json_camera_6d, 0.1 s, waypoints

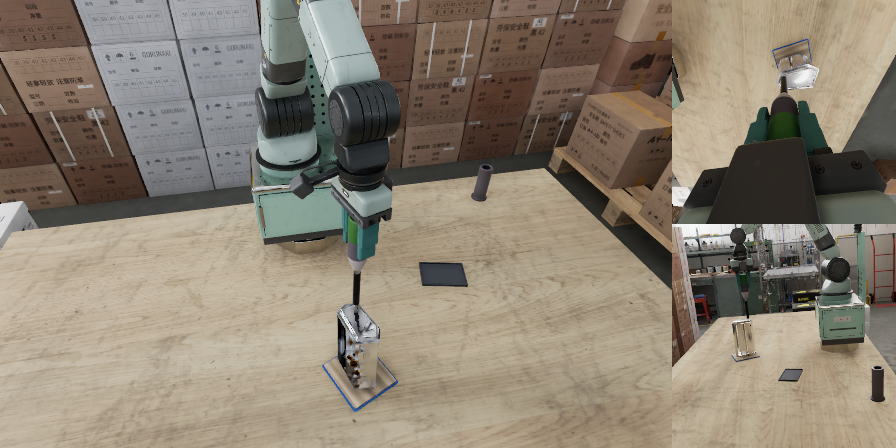R 37 30 664, 1 76 65, 47 57 -67, 35. Camera 800, -1 -76 -65
{"arm": {"position": [0.037, 0.030, 0.664], "rotation": [0.880, -0.316, 0.353, 0.474, 0.570, -0.671], "gripper": 0.035}}

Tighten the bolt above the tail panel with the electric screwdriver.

{"arm": {"position": [0.037, 0.030, 0.664], "rotation": [0.884, -0.307, 0.352, 0.467, 0.573, -0.673], "gripper": 0.026}}
